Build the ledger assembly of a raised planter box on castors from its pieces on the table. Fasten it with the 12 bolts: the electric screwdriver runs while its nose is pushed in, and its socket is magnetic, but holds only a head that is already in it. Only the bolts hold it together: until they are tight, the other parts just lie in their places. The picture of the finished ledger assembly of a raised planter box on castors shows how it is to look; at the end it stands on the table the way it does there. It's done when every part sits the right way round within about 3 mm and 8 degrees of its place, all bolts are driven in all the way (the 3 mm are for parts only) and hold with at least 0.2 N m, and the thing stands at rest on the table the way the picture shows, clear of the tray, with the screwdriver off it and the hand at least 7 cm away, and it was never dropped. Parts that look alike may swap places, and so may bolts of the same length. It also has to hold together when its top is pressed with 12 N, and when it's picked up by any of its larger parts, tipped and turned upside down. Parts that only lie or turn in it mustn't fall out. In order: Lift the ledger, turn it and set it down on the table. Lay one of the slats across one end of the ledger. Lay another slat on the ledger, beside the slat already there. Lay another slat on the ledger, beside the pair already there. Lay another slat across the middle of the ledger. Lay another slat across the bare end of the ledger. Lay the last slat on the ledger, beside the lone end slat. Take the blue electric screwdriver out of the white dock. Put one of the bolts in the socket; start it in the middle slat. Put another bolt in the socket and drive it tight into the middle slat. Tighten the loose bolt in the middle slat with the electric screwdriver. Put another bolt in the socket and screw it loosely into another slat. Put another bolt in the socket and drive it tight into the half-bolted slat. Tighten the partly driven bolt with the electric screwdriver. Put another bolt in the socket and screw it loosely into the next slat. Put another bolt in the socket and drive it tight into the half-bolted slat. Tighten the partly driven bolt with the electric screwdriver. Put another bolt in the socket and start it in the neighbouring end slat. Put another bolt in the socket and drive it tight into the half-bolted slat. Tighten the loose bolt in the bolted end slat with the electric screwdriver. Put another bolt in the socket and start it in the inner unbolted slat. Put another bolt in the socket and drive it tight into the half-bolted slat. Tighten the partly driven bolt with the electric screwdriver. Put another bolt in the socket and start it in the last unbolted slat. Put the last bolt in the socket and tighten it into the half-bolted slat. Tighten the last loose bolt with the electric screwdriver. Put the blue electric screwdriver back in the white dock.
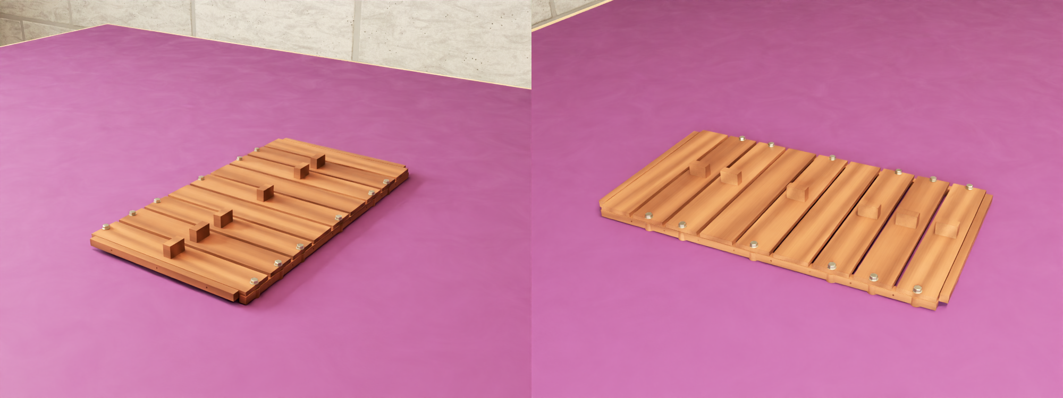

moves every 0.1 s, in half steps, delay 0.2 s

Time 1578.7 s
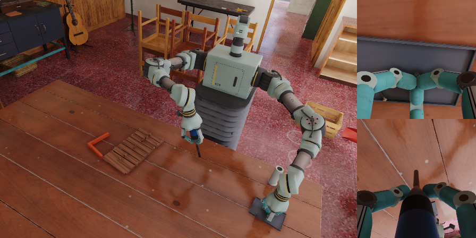C540 R537695447530595494595472515021t500481646i517508646m483508646e484641512 L624749387499600500600501500000t500508632i507496632m494496632e659659441

Rt498519490
Rt498519490 Lt500497498i495503497m505503497
Rt498519490 Li496503497
Rt498519490
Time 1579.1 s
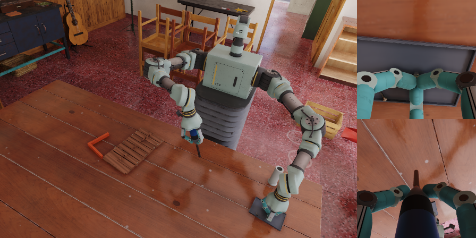C540 R537695447530595494595472515021t500481646i517508646m483508646e484641512 L624749387499600500600501500000t500508632i507496632m494496632e659659441

Rt498519490 L499494504
Rt498519490m528485480 L499490504
Rt498519490 L499482504
Rt498519489m529485479 L500472502
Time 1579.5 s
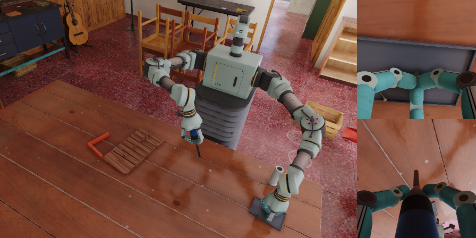C540 R537695447530595494595472515021t500481646i517508646m483508646e484641512 L624749387499600500600501500000t500508632i507496632m494497632e659659441

Rt498519489 L497460505500506500500
Rt498519489 L491450510500518502500
Rt498519490m529486480 L479450520501538508500
Rt498519490 L468456530503560516500
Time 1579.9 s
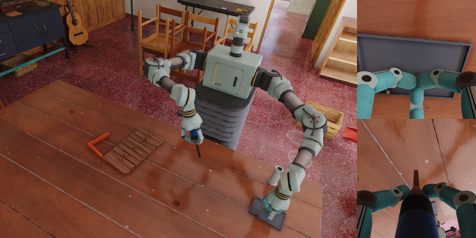C540 R537695447530595494595472515021t500481646i517508646m483508646e484641512 L623745387499600500600501498000t500508632i507496632m494497632e660656441

Rt498519489 L454468540502582522500
Rt498519489m529485479 L443480548499602529500
Rt498519490 L436490553493614532500
Rt498519490 L434496555488620536500
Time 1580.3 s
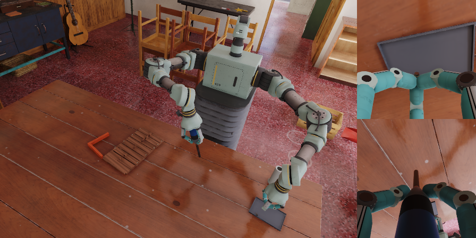C540 R537695447530595494595472515021t500481646i517508646m483508646e484641512 L617738392490600503592510462000t500508632i507496632m494497632e664653442

Rt498519490 L434496555482620537500
R500498502t498519490m529486480 L434498555476618540500
R500502502t498519490 L434498555470616541500
R502506502t498519489 L434498555467614544500e509530505
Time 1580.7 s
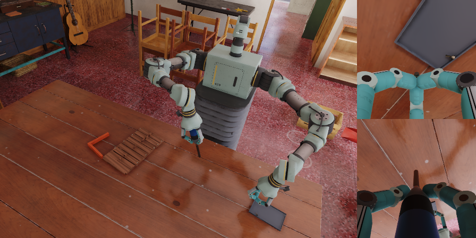C540 R537695447530595494595472515021t500481646i517508646m483508646e484641512 L606738401474596508542519411000t500508632i507496632m494497632e668655444

R502508502t498519489 L434496555461614545500t500496497i495503496m505503496
R502506502t498519490m529485479 L432494554455610548500i494503496m506503496
R503508504t498519490 L432498556451608549500
R501504504t498519490 L434498555445604550500t500497498i496502497m504502497
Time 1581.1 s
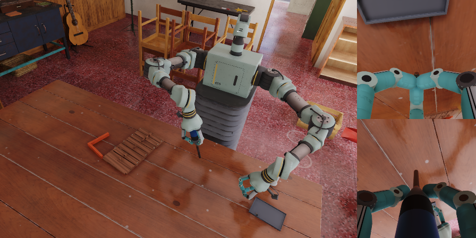C540 R537696447530595493595472515021t500481646i517508646m483508646e484641512 L594737410457589513473501404000t500508632i507496632m494497632e671659445

Rt498519490m529486480 L434496553441602550500
Rt498519490 L434498555436598553500t500496498i495503497m505503497
Rt498519489 L432498556432594554500i494503496m506503496
Rt498519490 L432500556428590556500t500495497m506504495
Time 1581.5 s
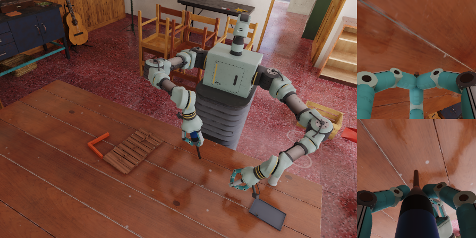C540 R537698447530595494595472515021t500481646i517508646m483508646e484642511 L582737419442579518428460443000t500508632i507496632m494497632e672667446

Rt498519490m529485479 L432498556424586557500t500496497m506503496
Rt498519490 L434498553422582557500t500496498i495503497m505503497
Rt498519490 L434498555416576558500e485566509
Rt498519490m529486480 L434498555414572559500i495503496m505503496
